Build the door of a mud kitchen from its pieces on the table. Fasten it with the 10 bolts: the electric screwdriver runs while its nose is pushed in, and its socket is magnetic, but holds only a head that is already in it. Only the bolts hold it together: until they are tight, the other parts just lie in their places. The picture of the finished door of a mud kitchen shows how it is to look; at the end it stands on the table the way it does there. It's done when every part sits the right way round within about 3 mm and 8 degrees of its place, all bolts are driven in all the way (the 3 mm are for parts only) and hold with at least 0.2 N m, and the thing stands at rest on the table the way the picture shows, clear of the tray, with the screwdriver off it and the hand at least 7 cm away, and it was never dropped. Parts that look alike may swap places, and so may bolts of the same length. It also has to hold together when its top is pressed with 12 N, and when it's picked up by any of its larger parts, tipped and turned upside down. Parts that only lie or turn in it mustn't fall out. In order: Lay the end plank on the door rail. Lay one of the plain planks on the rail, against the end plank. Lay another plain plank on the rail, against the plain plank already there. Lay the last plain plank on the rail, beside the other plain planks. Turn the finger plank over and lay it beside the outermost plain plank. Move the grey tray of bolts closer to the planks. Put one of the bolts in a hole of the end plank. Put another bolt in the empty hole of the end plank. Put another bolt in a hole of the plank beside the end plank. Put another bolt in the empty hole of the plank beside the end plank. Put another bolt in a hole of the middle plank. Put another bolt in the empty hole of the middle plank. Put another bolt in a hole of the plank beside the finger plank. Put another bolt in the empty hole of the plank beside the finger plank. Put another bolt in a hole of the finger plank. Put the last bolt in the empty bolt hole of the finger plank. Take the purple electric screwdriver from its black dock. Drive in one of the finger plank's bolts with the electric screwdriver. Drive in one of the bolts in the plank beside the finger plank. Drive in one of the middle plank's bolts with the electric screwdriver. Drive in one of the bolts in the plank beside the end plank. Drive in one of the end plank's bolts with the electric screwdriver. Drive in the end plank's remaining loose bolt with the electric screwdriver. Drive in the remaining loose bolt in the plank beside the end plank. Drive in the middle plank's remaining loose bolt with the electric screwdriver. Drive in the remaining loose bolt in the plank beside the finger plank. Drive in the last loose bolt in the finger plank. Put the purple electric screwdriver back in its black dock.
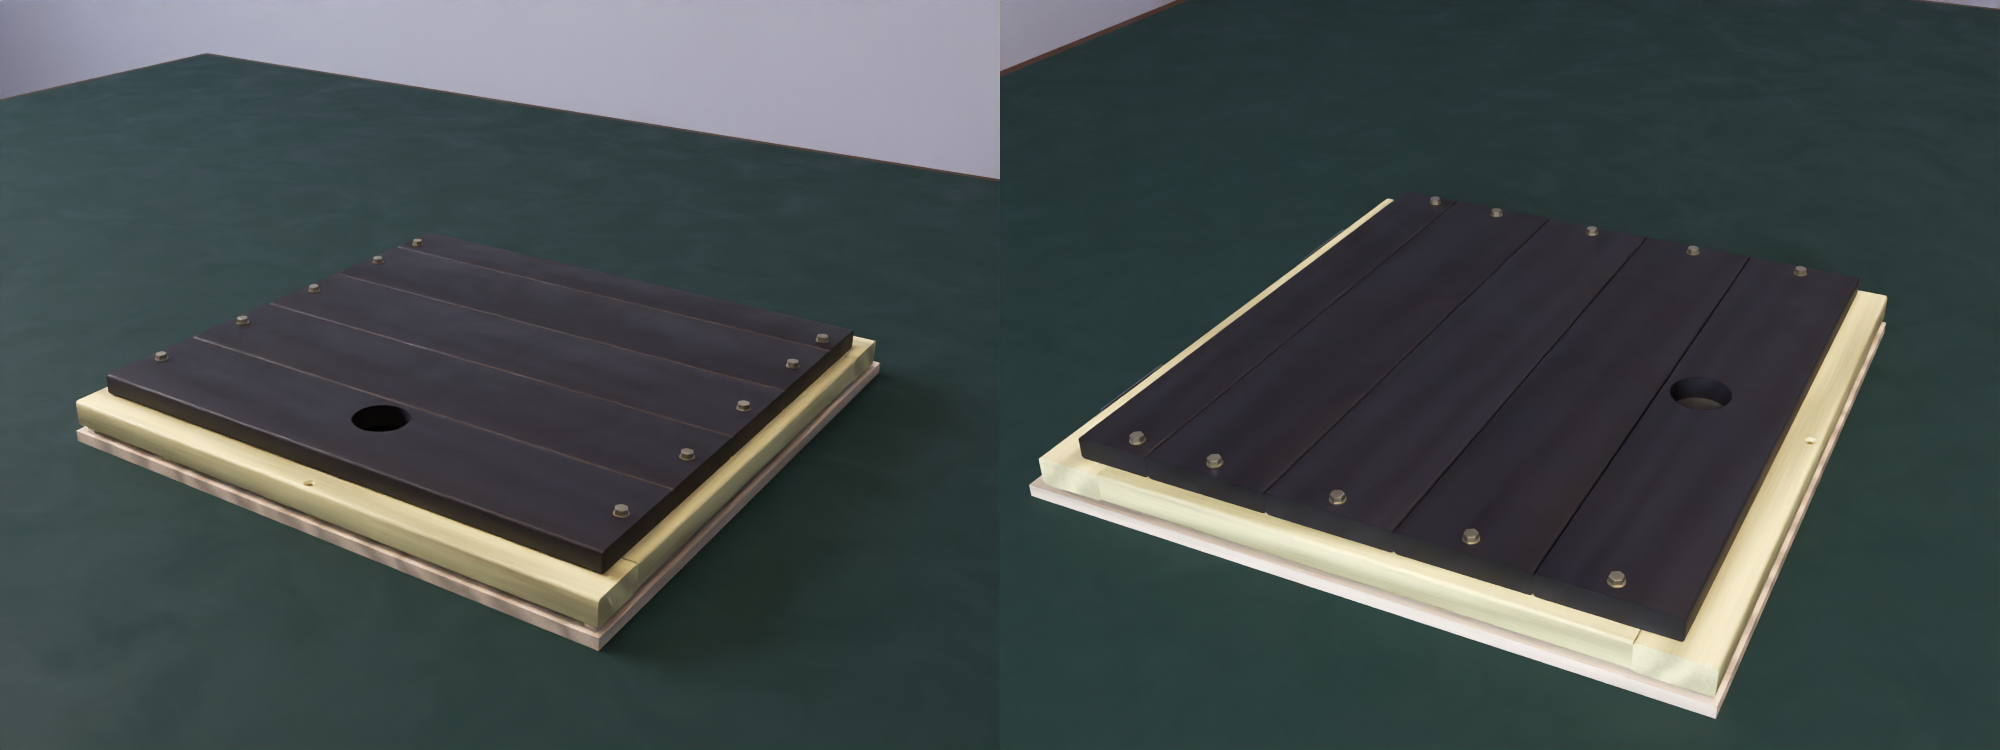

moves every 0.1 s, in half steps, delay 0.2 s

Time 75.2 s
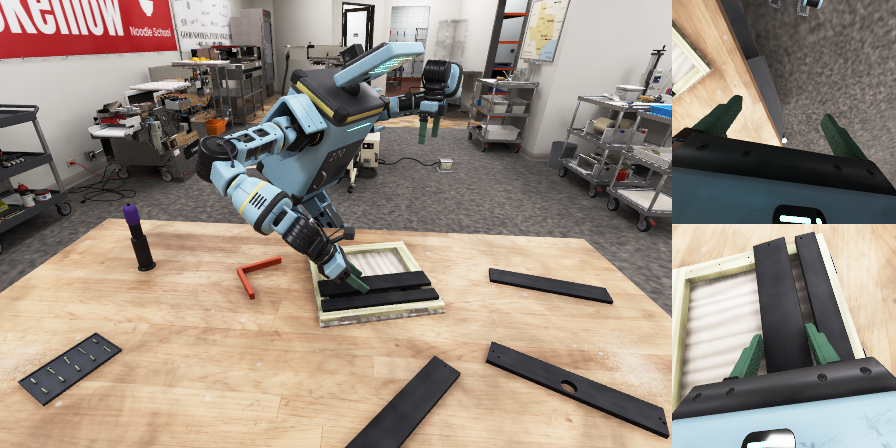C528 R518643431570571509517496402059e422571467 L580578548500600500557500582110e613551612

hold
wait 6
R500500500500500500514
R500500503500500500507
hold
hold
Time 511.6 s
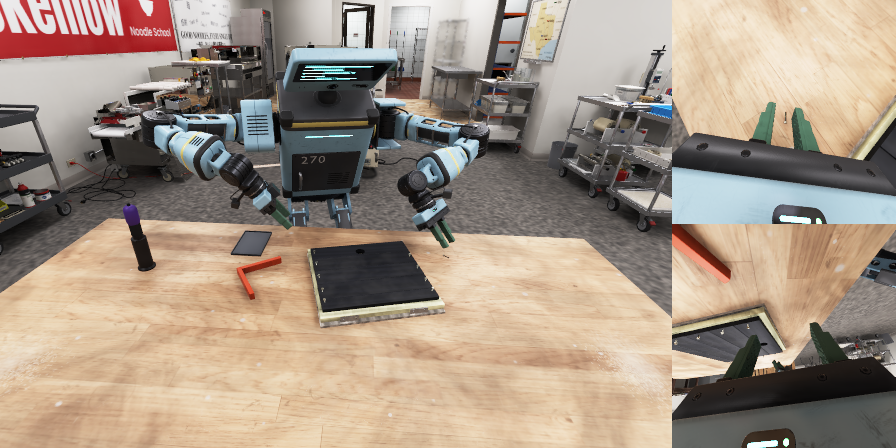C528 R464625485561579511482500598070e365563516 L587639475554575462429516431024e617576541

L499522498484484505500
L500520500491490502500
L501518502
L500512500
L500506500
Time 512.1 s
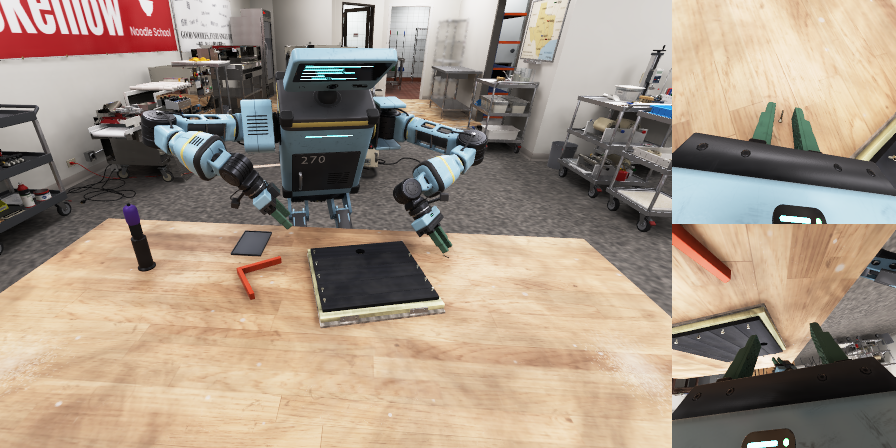C528 R464625485561579511482500598070e365563516 L587644475558571460443500418024e615582540

hold
hold
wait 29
L500502500498500501491
L500504500498504501500
L498508501500508500500
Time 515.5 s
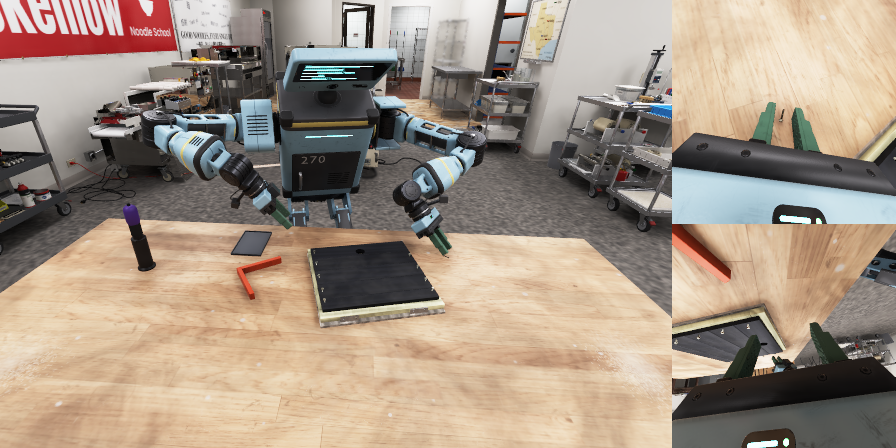C528 R464625485561579511482500598070e365563516 L587645475558571460442501418023e615583540

L497510502500510500500
L497510502500510500500
L500510503500508500500
L500508500
L500508500
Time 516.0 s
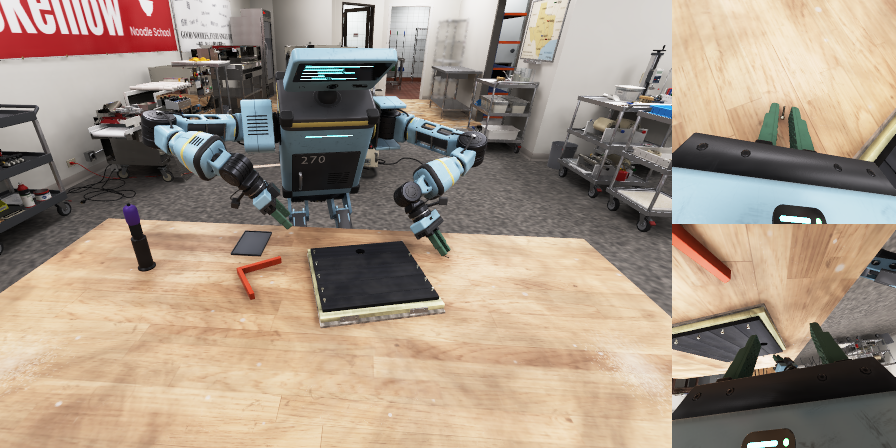C528 R464625485561579511482500598070e365563516 L586648476555571455437500423015e616584542

L500510500
L500510500
L500500500
hold
hold
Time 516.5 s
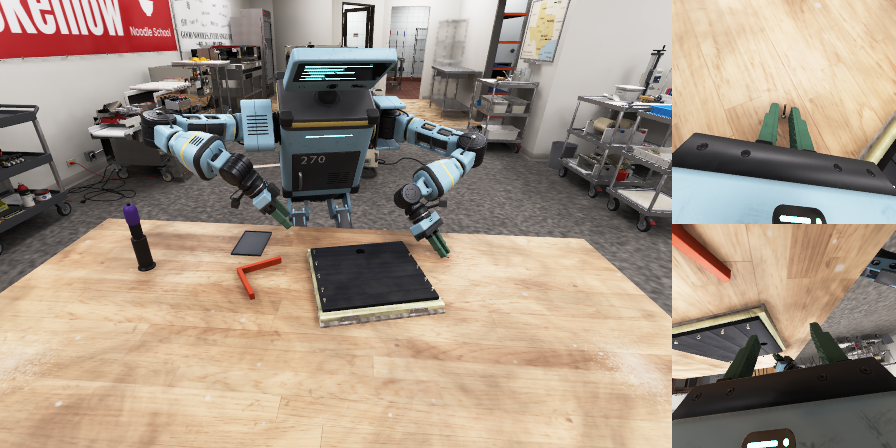C528 R464625485561579511482500598070e365563516 L587649476554570454436500423015e616585542

hold
hold
hold
hold
L500500500500500500485
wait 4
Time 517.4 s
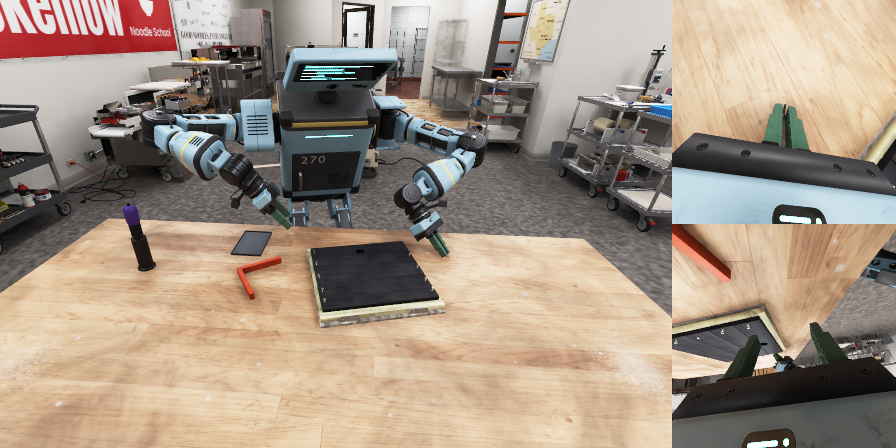C528 R464625485561579511482500598070e365563516 L587649476554571455436500423006e617584542

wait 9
L500498500
L500494500
L500484500501500502500
L497472500502500503500
L493464500506498508500
L486462501511498514500
L476464501518500524500
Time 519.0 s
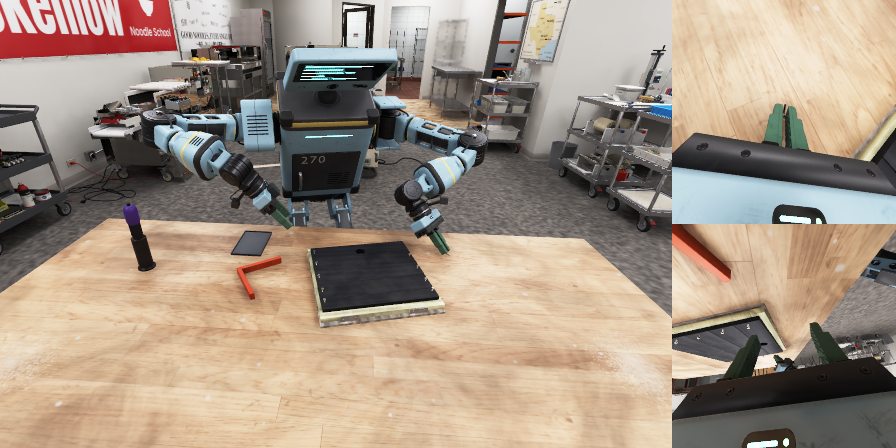C528 R464625485561579511482500598070e365563516 L586646476553572455436500423006e617583543

L468468501525498534500
L460476503531498542500
L451484502535498549500
L448488504537498552500e493492490
L446490505540498553500
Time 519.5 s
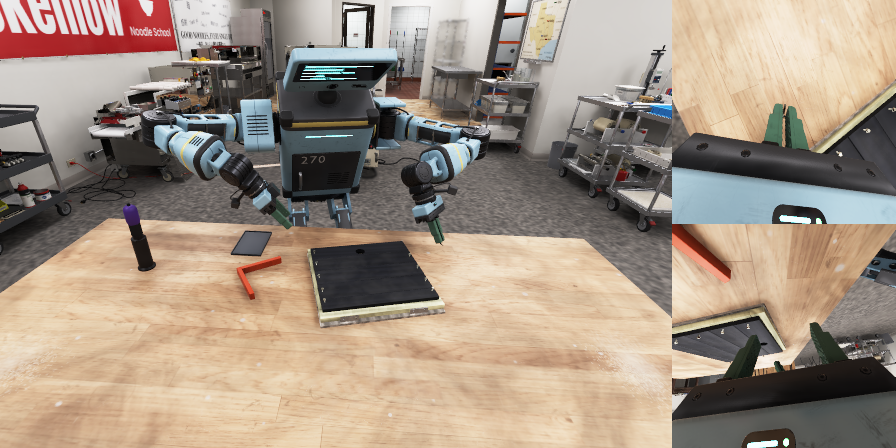C528 R464625485561579511482500598070e365563516 L579637476533590472437499422006e618578543

L446490505540496553500
L446492505540496553500
L449492506539496551500
L452494506536498548500
L458500504534498542500
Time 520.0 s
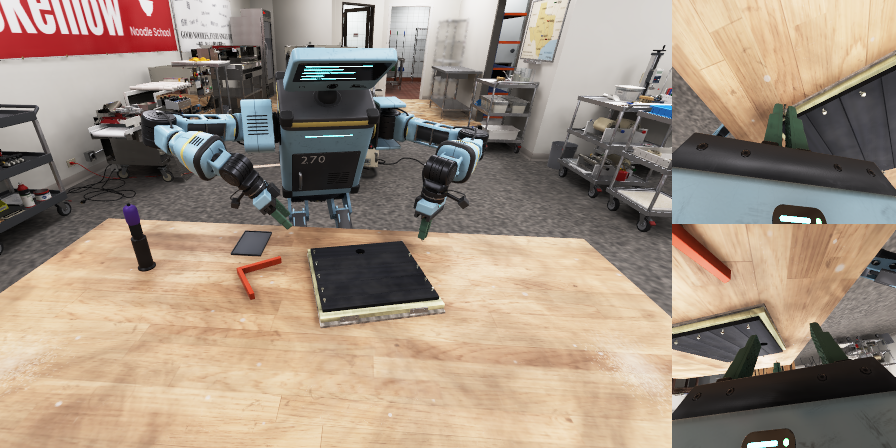C528 R464625485561579511482500598070e365563516 L565634477486599507441498420006e614579539

L464506502528498534500
L473512500519498526500
L483518500512500516500
L493518500507500510500
L497516500
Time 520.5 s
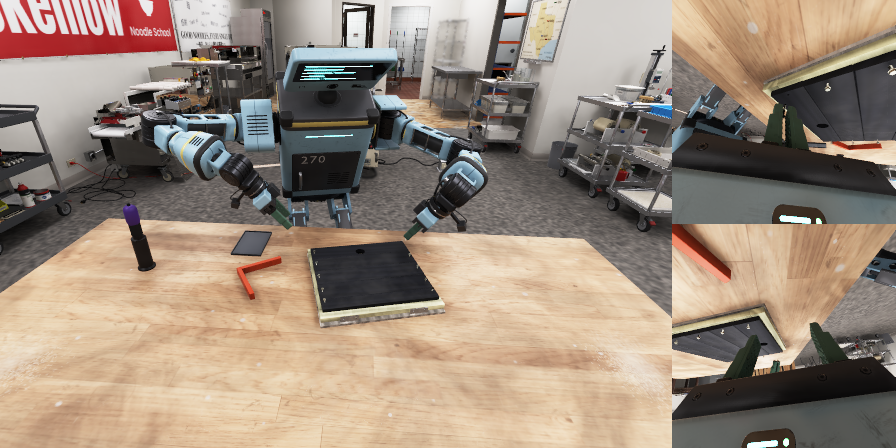C528 R464625485561579511482500598070e365563516 L554635478453582533443500418006e607587533

L500510500
hold
hold
hold
hold
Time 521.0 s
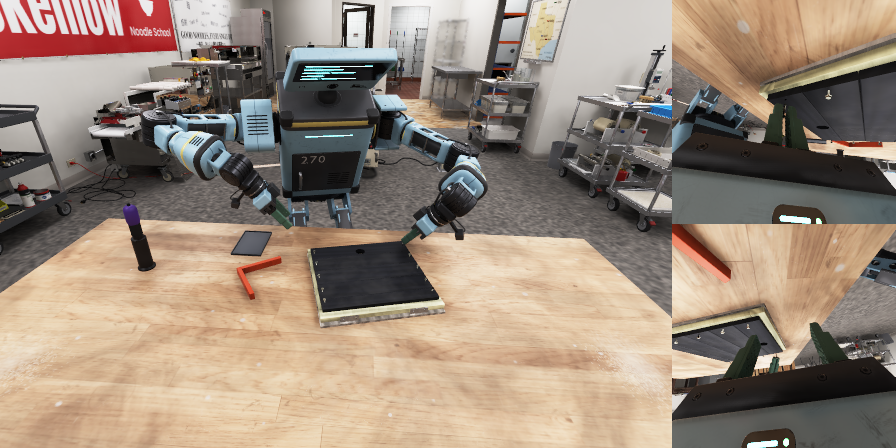C528 R464625485561579511482500598070e365563516 L553638478449579535443500418006e606590532

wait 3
L500502500
L502504499
L502506499
L502508499
L502508499
L500508500
L500508500
